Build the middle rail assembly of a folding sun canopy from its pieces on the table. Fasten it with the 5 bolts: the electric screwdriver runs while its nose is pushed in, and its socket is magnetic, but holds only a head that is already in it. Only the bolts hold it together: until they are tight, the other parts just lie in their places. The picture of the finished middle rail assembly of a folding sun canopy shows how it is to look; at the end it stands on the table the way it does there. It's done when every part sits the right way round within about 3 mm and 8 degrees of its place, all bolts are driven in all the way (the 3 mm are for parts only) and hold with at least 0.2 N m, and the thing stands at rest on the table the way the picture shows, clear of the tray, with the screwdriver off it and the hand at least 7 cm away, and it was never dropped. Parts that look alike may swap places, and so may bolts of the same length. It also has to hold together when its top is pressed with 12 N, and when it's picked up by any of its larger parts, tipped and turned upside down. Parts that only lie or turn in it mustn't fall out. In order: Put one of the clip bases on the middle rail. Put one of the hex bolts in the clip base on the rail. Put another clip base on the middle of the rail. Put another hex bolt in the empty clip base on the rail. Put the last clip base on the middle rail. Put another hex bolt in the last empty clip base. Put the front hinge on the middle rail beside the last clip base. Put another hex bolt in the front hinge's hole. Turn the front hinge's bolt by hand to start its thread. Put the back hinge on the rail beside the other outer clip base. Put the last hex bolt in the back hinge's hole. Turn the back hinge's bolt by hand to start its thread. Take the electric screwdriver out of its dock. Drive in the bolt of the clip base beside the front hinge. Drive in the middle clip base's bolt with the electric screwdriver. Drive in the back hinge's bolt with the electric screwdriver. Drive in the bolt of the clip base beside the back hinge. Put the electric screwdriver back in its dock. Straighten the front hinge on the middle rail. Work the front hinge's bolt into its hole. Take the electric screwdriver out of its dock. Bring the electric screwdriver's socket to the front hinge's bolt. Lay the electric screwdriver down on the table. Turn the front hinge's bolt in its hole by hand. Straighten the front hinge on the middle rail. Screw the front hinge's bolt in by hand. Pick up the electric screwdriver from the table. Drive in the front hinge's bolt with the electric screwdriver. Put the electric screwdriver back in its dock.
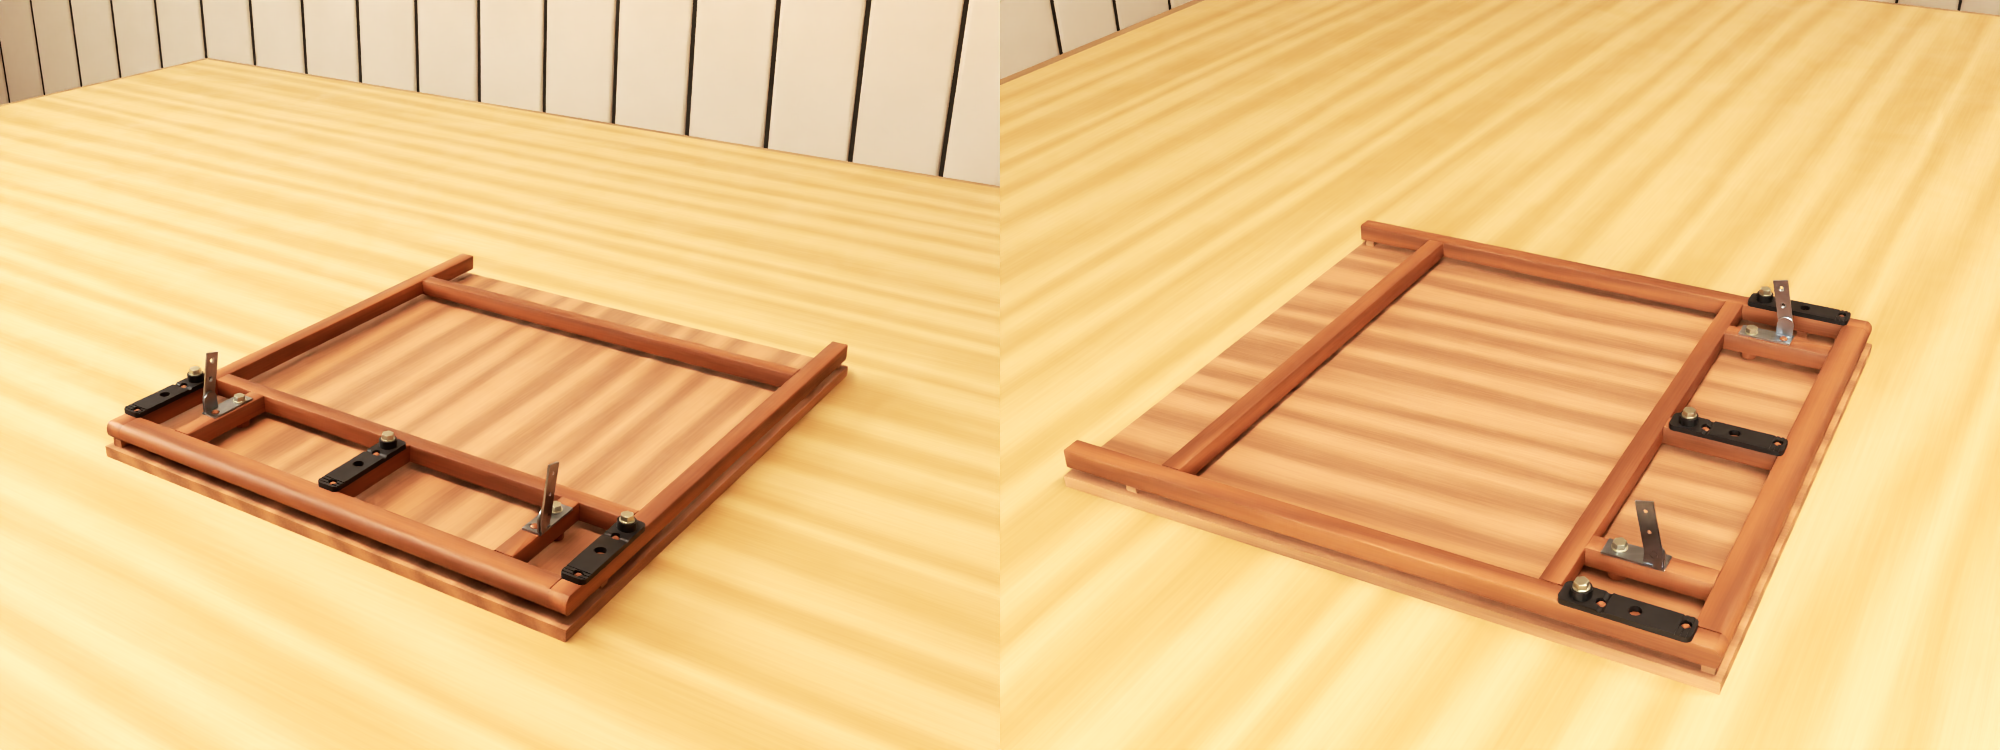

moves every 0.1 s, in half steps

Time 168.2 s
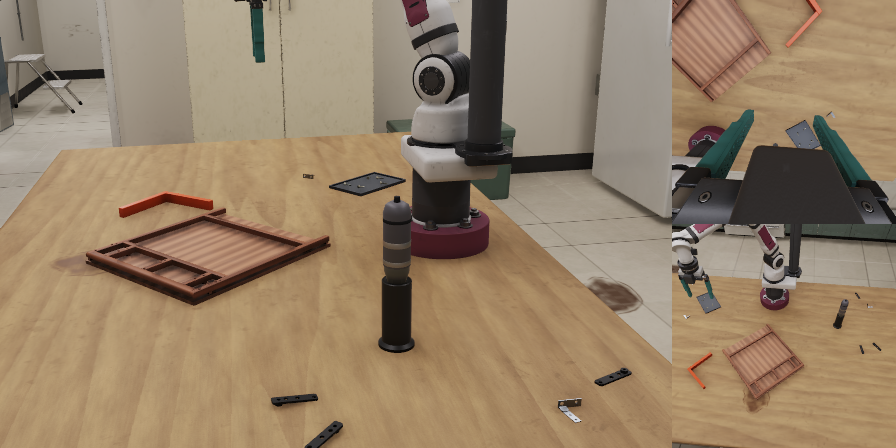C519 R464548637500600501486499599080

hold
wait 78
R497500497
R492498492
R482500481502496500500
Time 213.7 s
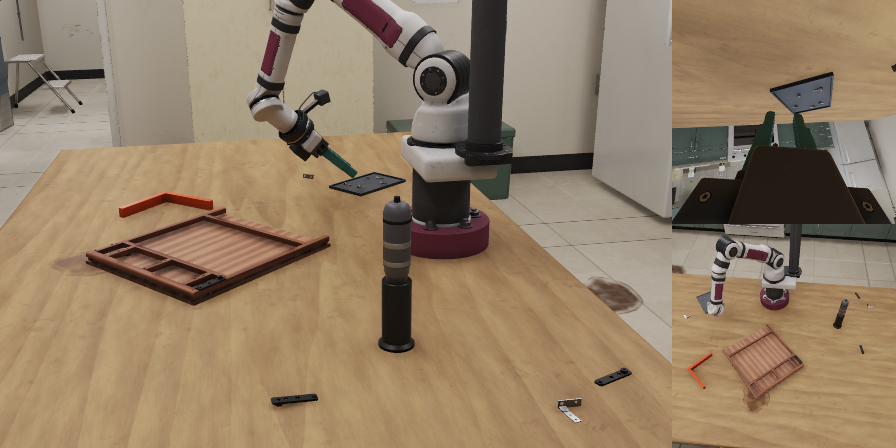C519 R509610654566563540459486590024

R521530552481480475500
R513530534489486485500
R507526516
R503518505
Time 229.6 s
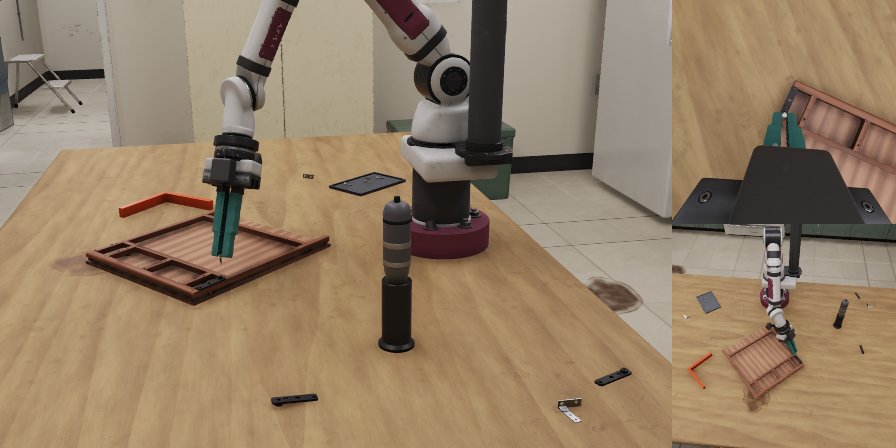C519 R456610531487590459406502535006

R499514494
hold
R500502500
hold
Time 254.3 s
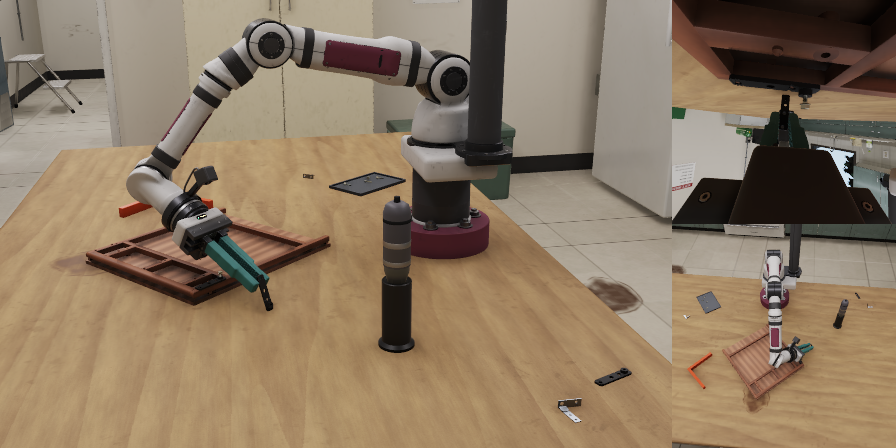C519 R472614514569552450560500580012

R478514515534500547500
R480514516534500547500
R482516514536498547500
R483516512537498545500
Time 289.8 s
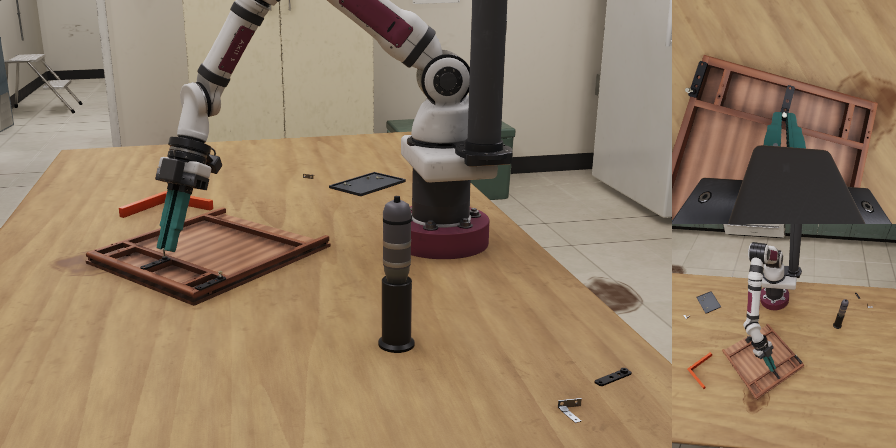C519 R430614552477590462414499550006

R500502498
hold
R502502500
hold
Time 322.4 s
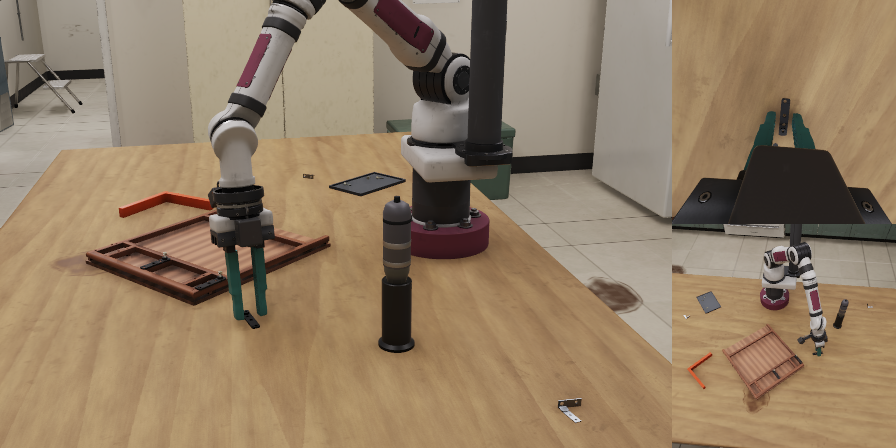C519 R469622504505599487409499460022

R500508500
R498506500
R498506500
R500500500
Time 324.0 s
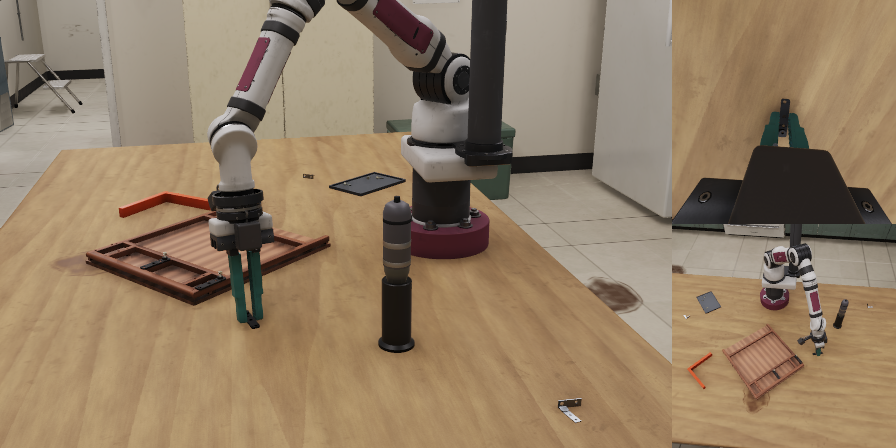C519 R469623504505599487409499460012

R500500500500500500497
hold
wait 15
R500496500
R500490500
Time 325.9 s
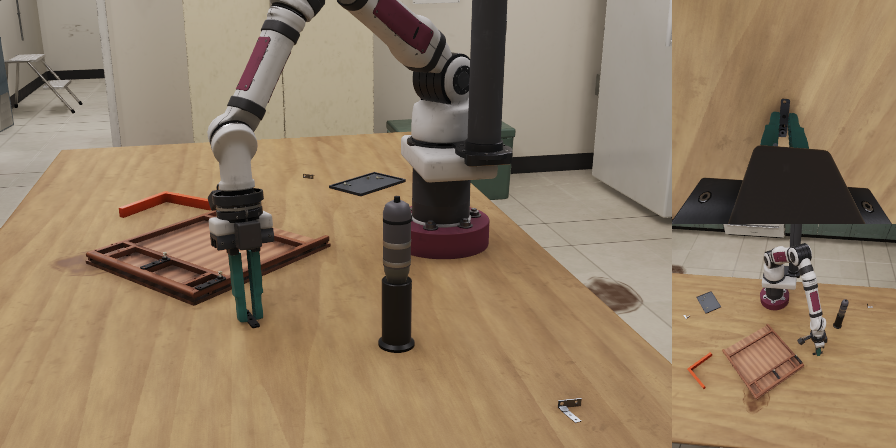C519 R469622504505599487409499460011

R497480503500502500500
R490468506500506500500
R476460517500512500500
R456460529500518500500
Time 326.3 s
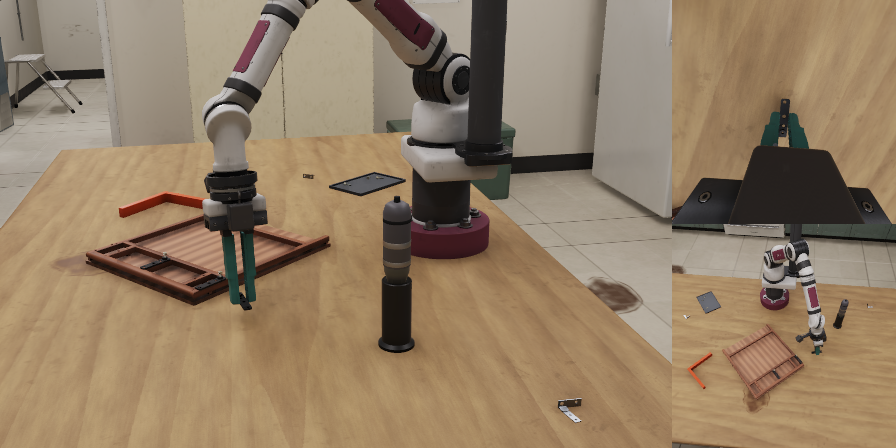C519 R466615506504599486406499465011

R437466543500526498500
R420474554500532498500
R412480562500536500500
R411482568502538500500
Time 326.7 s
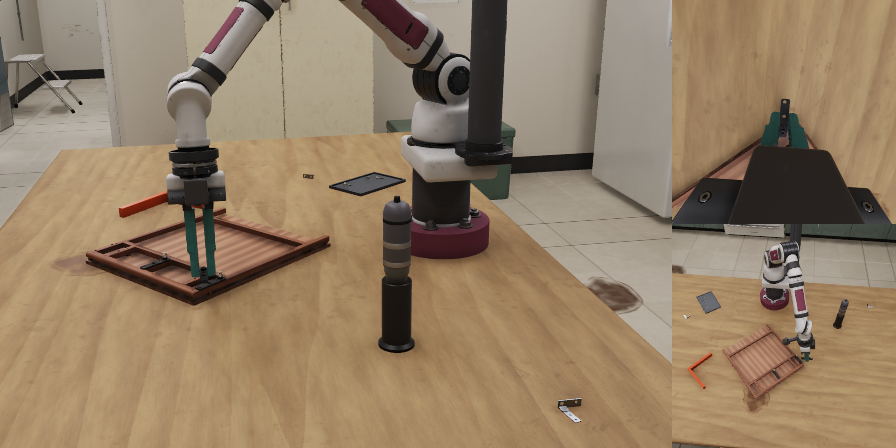C519 R449610518502599485401500488011

R409484574502540500500
R411488574502540502500
R415492577502538502500
R418496580502538502500
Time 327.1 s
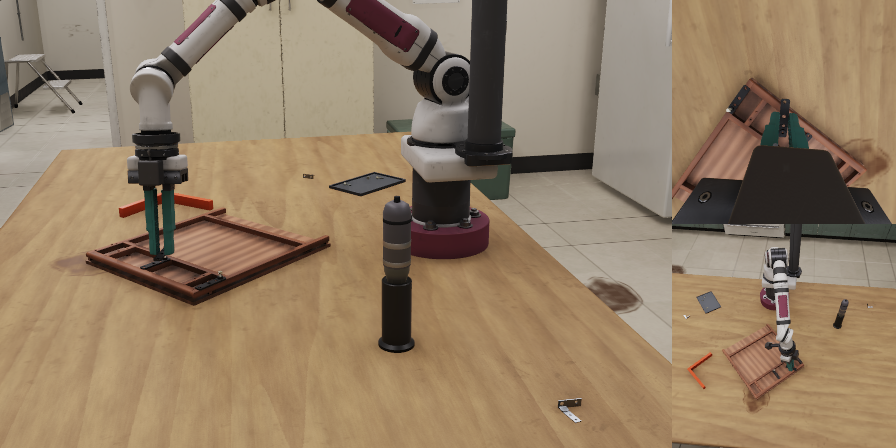C519 R432607533498599485401500516011

R418498582502538502500
R419500584502538502500
R419502586502540500500
R422504591502540502500
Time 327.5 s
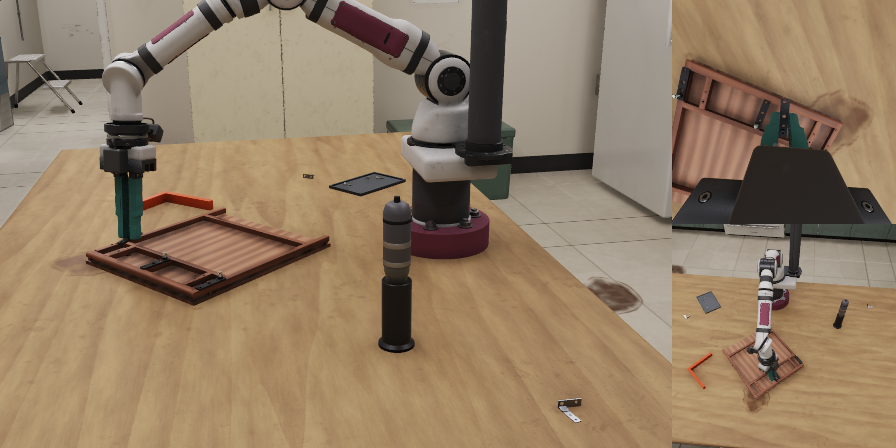C519 R415607551495599487409501542011

R426508590502538502500
R436516584502534502500
R448522568502528502500
R462528551502522502500
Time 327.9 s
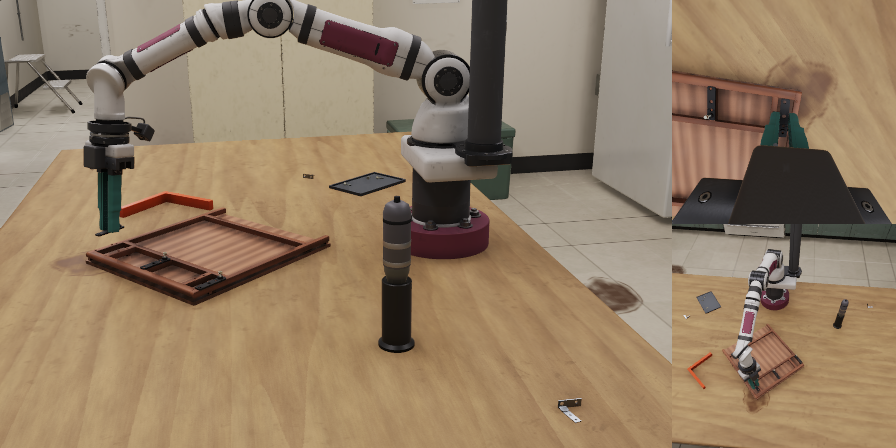C519 R404610567491599489421500561011

R476528532502514502500
R489524512
R496514501
R498506500
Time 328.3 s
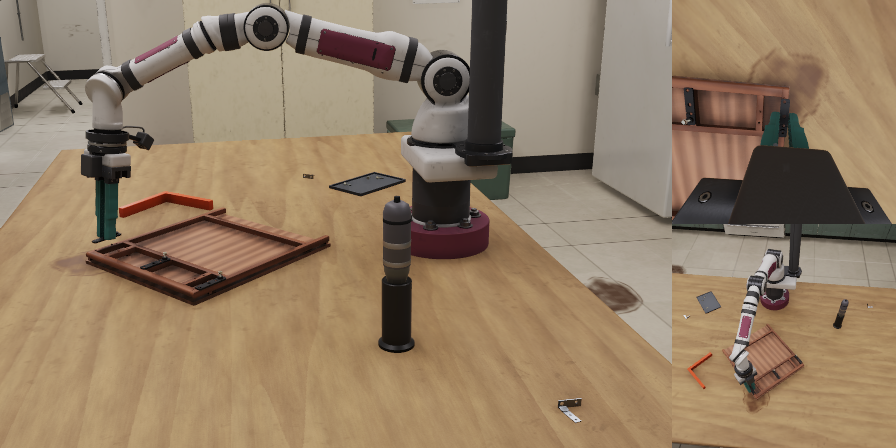C519 R401614569490599490424499565011

hold
hold
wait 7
R500502500
R500506500
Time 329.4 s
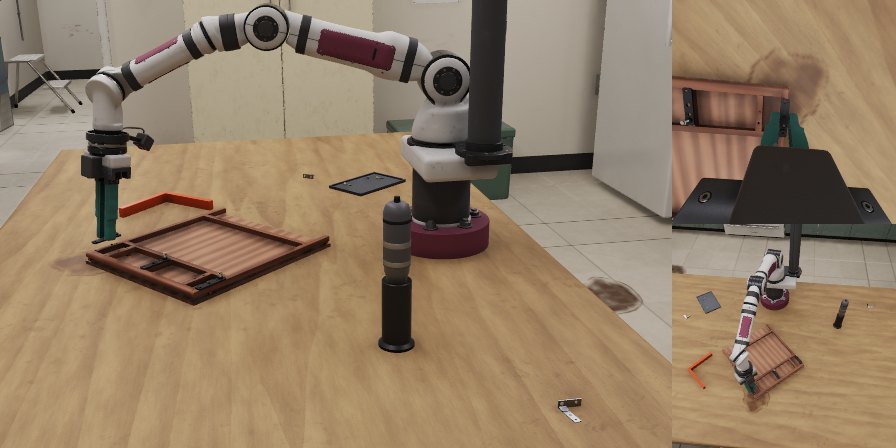C519 R401615569490599490424499565011

R500510498498500500500
R500512498
R500510500
R500508500
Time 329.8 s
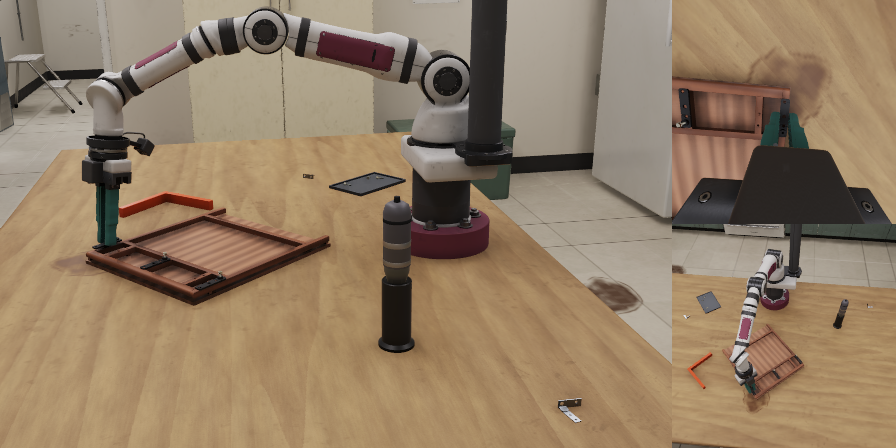C519 R401617569490599489424500565011

hold
R500504498
hold
R498504498
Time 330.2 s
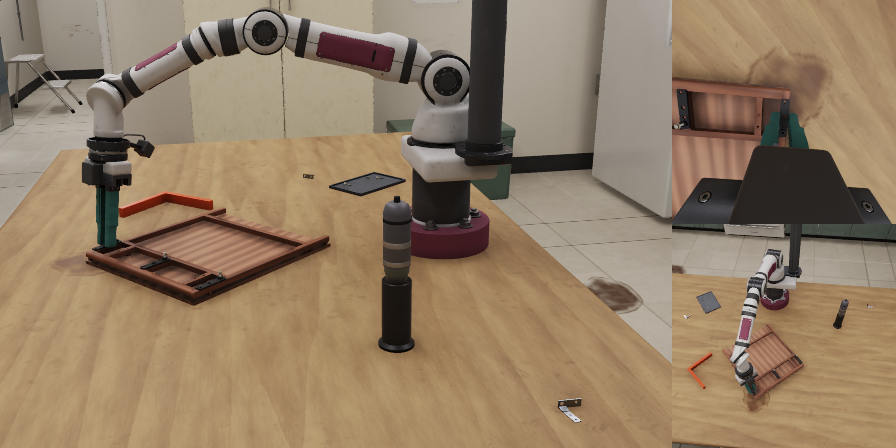C519 R401617569490599489424500565011

hold
hold
R500500500
hold
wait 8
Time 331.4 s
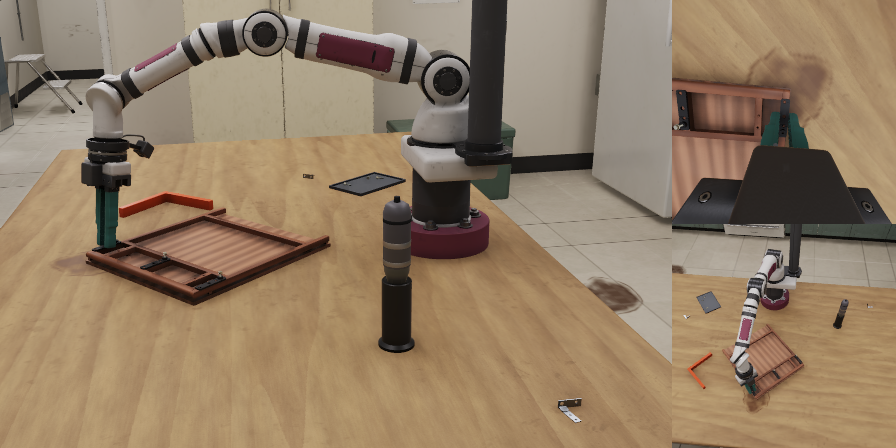C519 R401618569490599489424500565011

hold
hold
R502502500500500500509
hold
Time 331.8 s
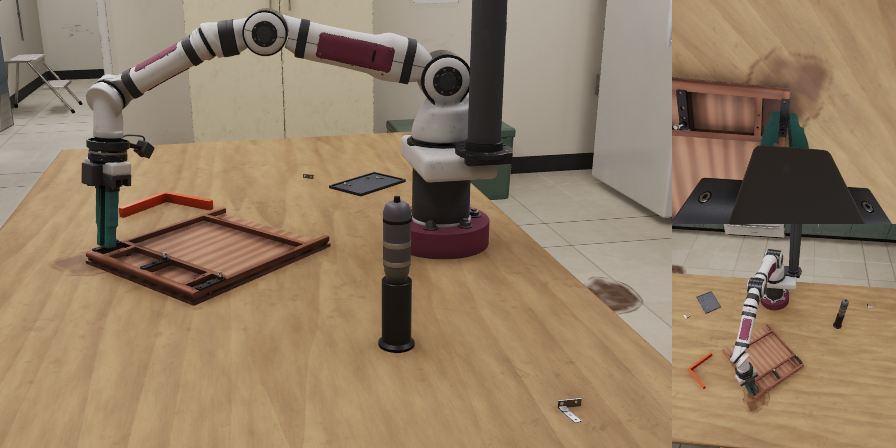C519 R401618569490599489424499565011

hold
hold
hold
hold
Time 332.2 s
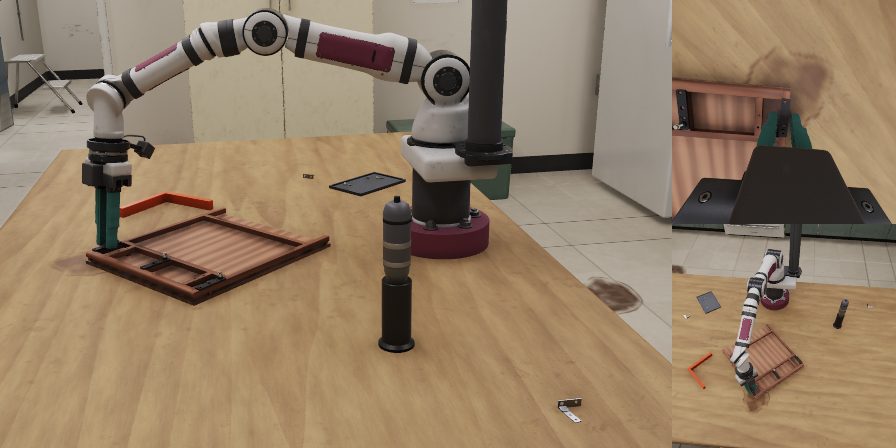C519 R402618569490599489424500565020

hold
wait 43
R500494500
R500488500
R505480505500502498500
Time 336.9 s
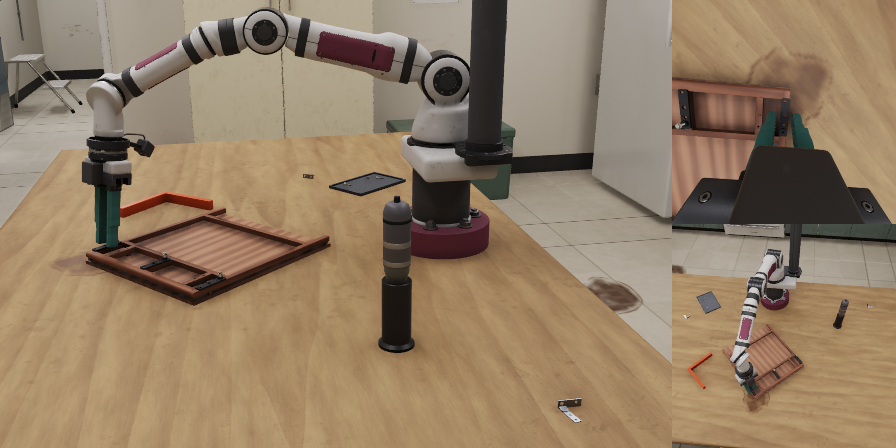C519 R402617569490599489424500565020

R515472516503504497504
R530468531504508491500
R547470548507512487500
R564478562508516483500
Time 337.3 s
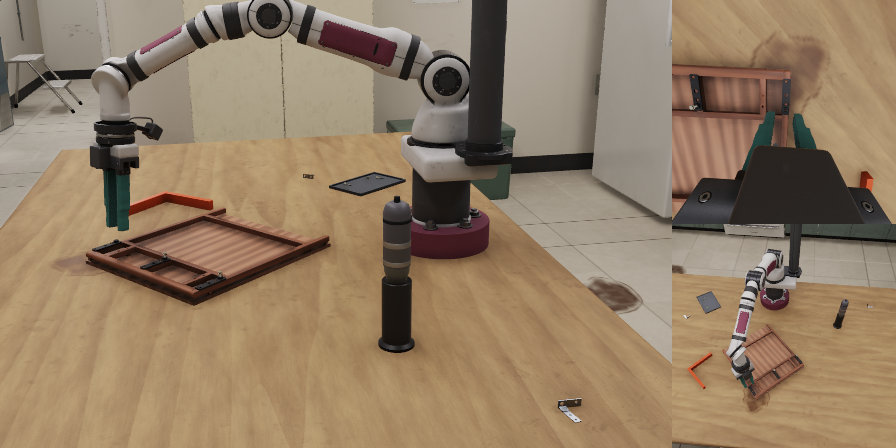C519 R407611575494600492427502569024

R577486577511520480500
R583490585512524476500
R585492587510524474500
R585492585510524474500
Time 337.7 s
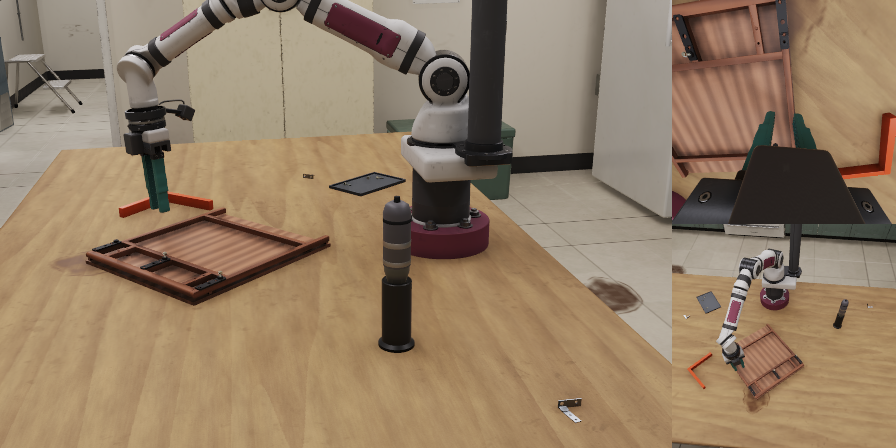C519 R423608591508600498440506580024

R586494583510524474500
R588492582510526474500
R588492584510526474500
R587492586510526476500
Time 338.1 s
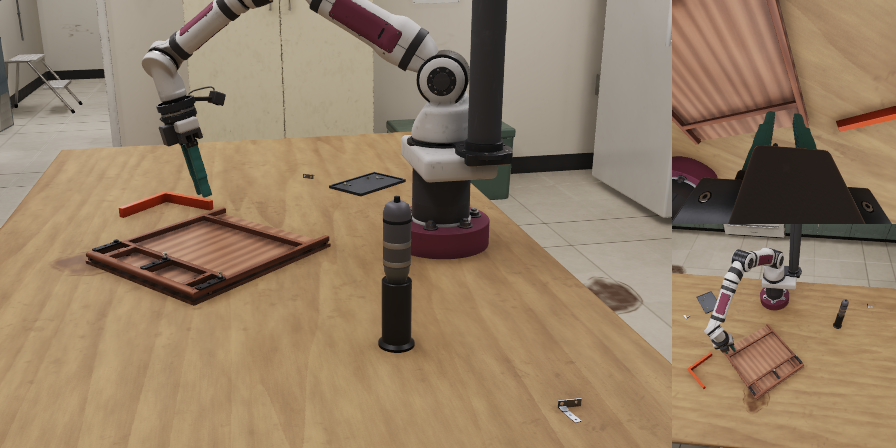C519 R441606608524597501457510589024

R589496586510526476500
R590498584508526473500
R590500582508526473500
R588500582508526475500
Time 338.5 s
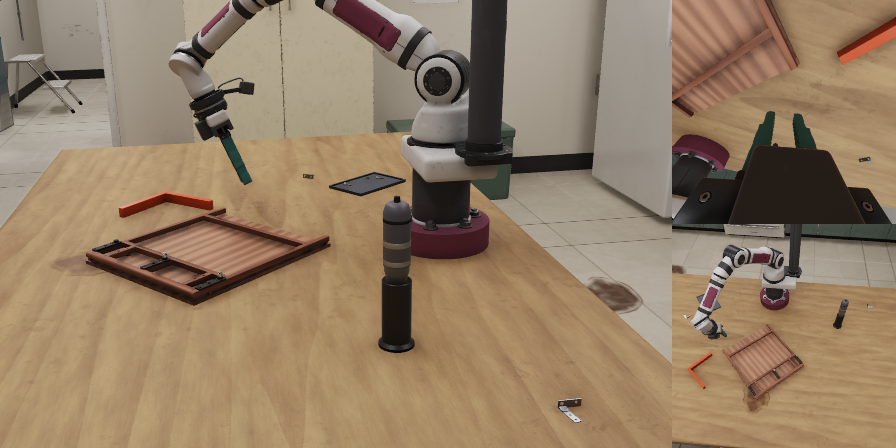C519 R459606625540592499476511596024

R588500584508526475500
R586502583506528475500
R584508581506528475500
R585510579506528475500
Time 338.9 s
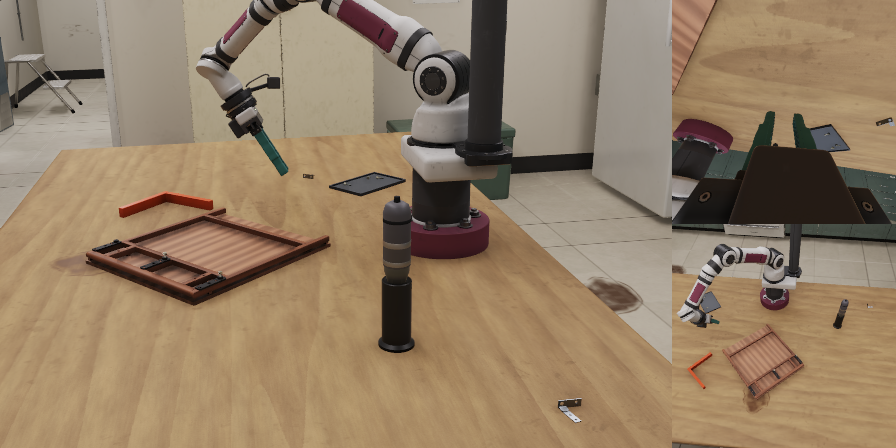C519 R477606642554584493497510599024

R583510578506526475500
R583510578506526475500
R583514576505528477500
R578518573505526479500
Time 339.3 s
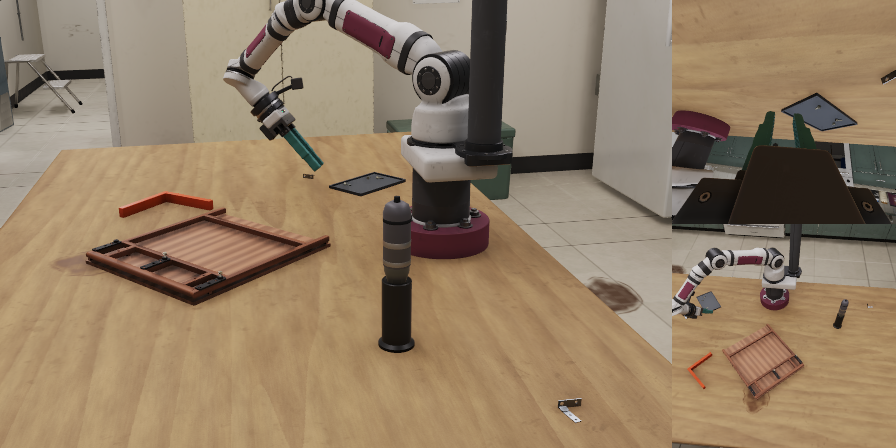C519 R494608657564575483519506598024

R571524565505522479500
R558530552504518482500
R540534534505512489500
R522532519503506495500
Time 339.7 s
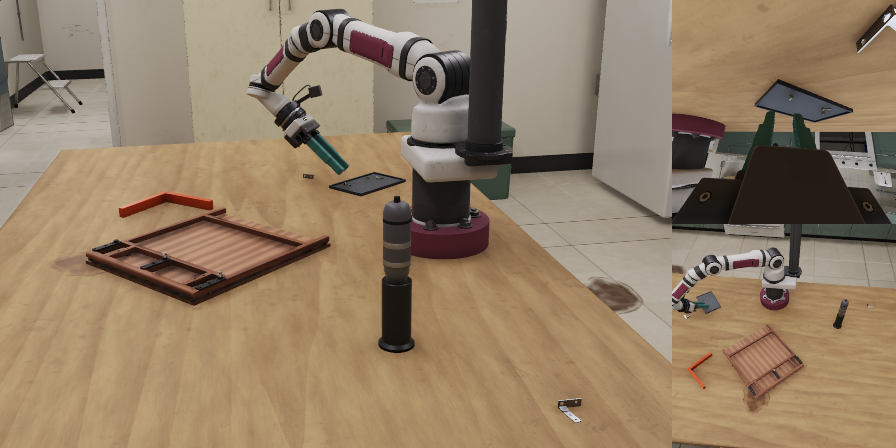C519 R505614668570567475533501594024

R508524508
R500514502
R498506502
hold
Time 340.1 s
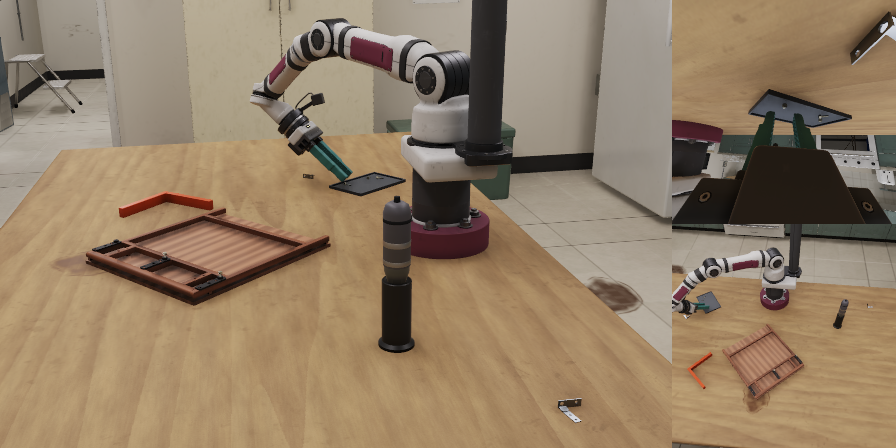C519 R506617669570567475534500594024

hold
hold
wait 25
R500502500500502500494
R498506498500504500500
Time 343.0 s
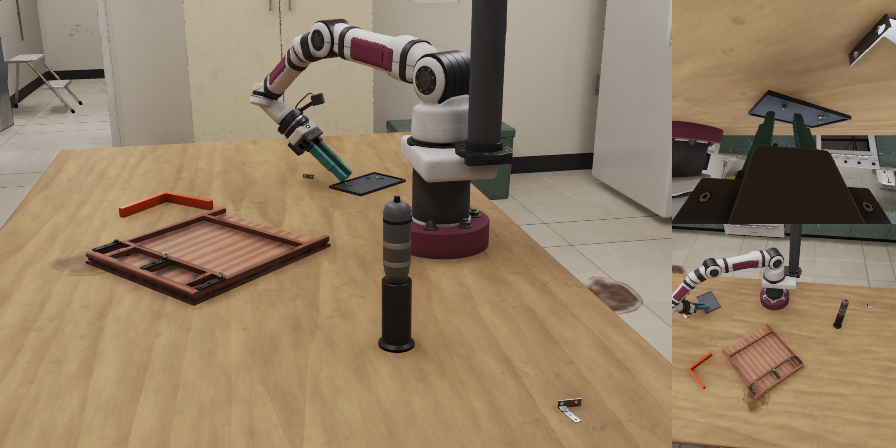C519 R506618669570567475534500594020

R498510498500506500494
R500512500500504498494
R500512500
R500510500
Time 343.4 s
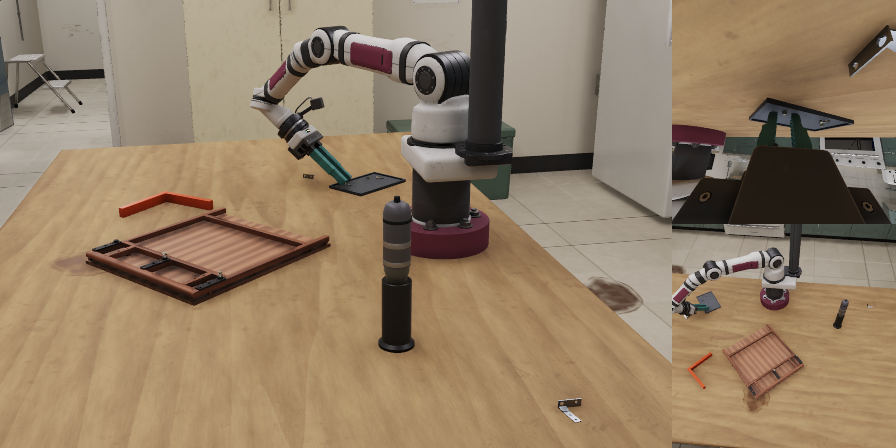C519 R506620669570566473536500593012

R500508500500500502505
R500508502
R500500500500500500500
hold
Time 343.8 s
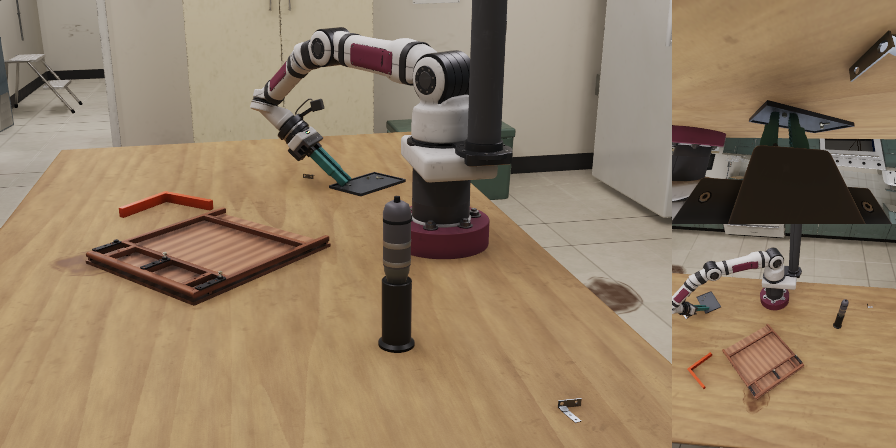C519 R506620669570566473536500593012

hold
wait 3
R500500500500500500496
hold
R500500500500500500496
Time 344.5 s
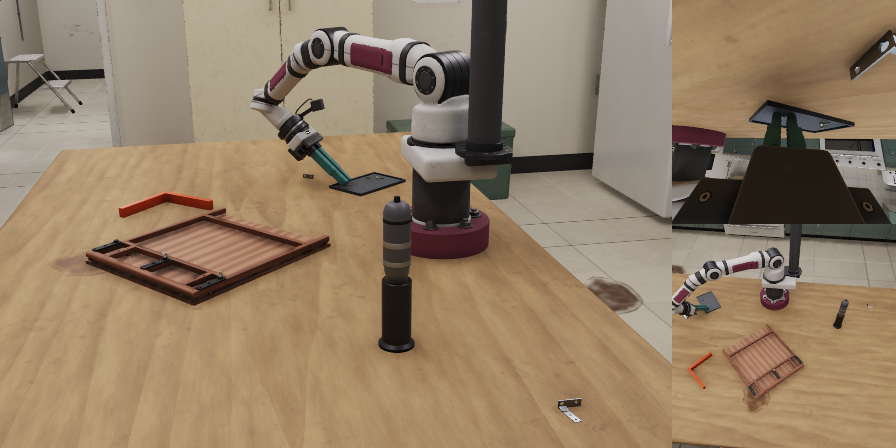C519 R506620669570566473536500593007

R500500502500500500497
hold
R500500500
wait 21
R500494500
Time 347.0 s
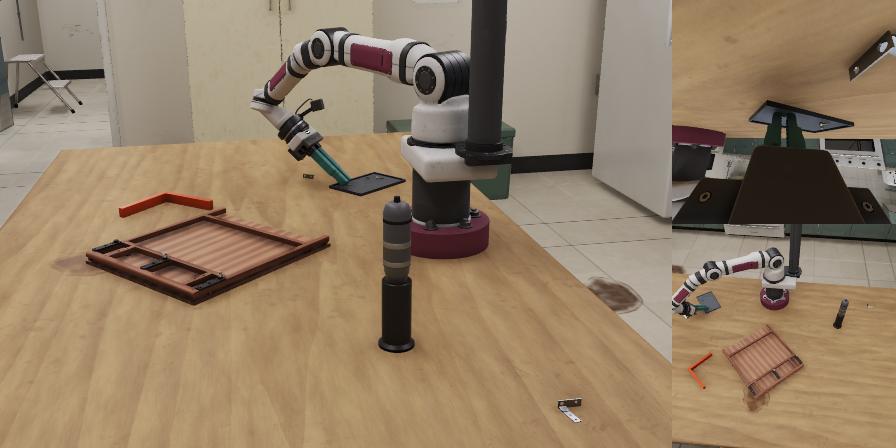C519 R506620669570566473536500593006

R500488500
R493478494497496503500
R487470485494494507500
R472466471491488512500
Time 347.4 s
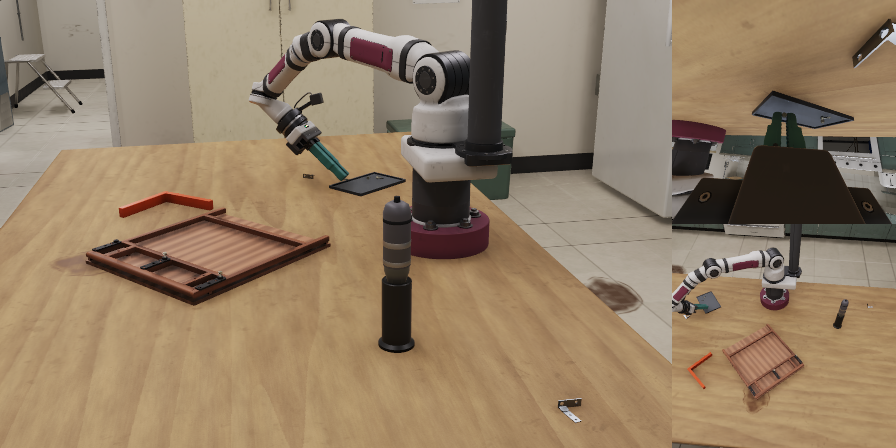C519 R505616667569568473534502594006

R457466455487482520500
R442470442484476527500
R429474433478472532500
R420480428478470534500
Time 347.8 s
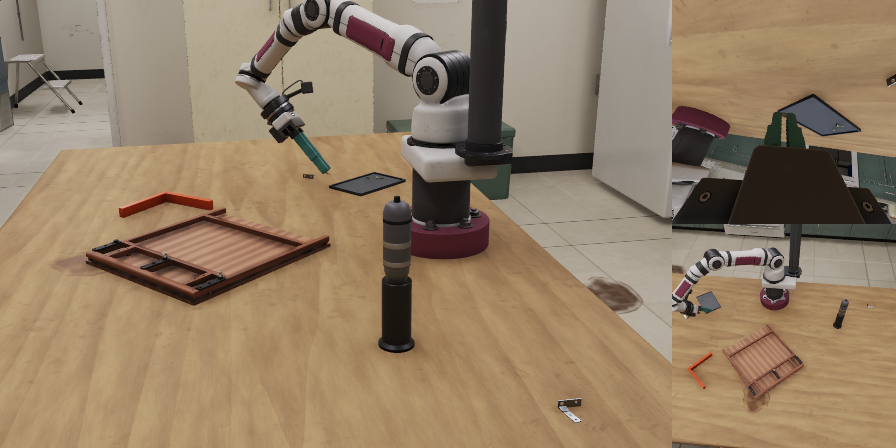C519 R494610656560576476516517597006

R418484428477472536500
R419488424479472536500
R419488422479472538500
R418488420481474539500
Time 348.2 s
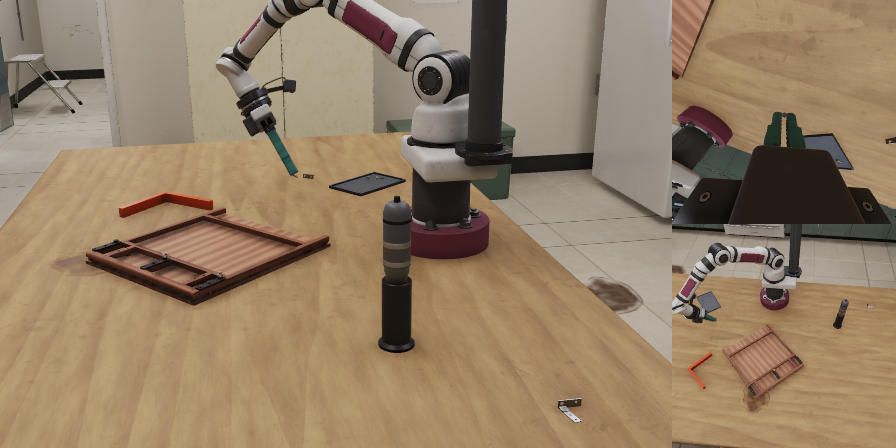C519 R477607641545586476489531594006

R416488417481474537500
R416490419483476537500
R416492419483478537500
R419494422485478538500
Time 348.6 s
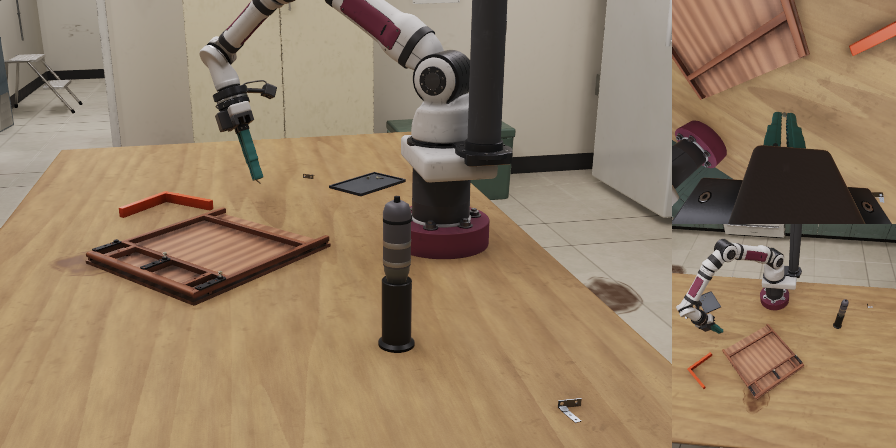C519 R460605625526593473464536586006

R422496421487480538500
R419496422487482538500
R415496423488482536500
R415500423490484537500
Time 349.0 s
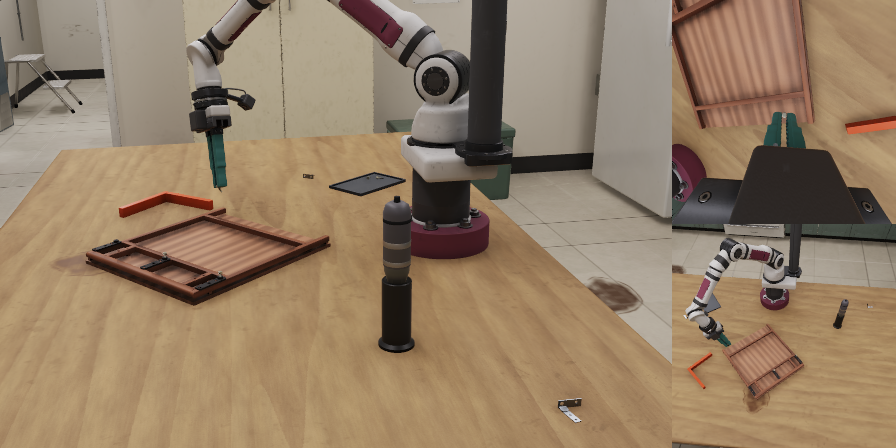C519 R443605609507594468444531577006

R418502420490486537500
R419502422492488535500
R417502422492488535500
R419502422494490536500
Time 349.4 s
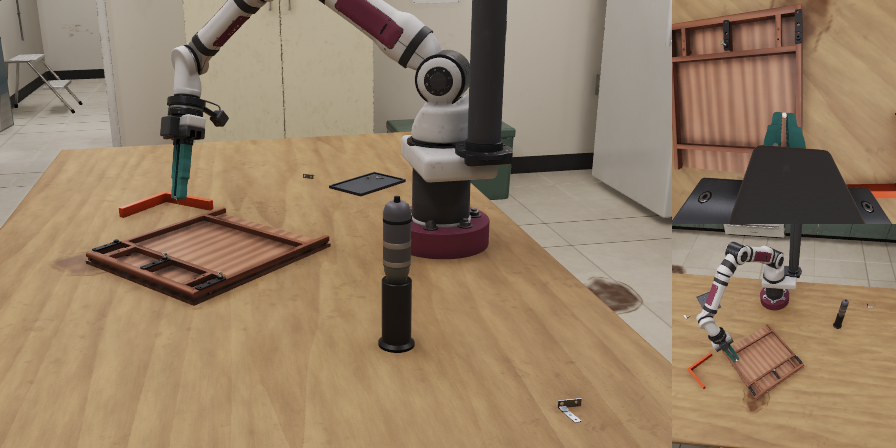C519 R427605593488592462430519569006

R419502422494492534500
R426508430495494530500
R432516437496496526500
R446522451499498520500
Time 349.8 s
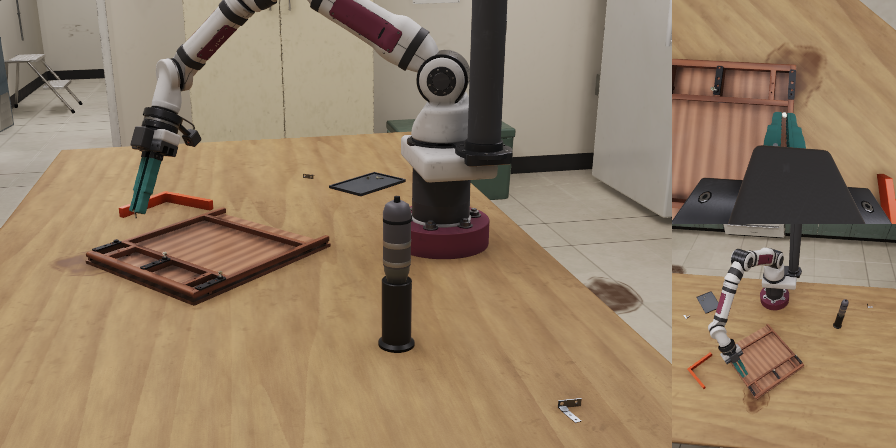C519 R411607578473587459424507565006

R461526464499500514500
R477522483498500510500
R489518493
hold
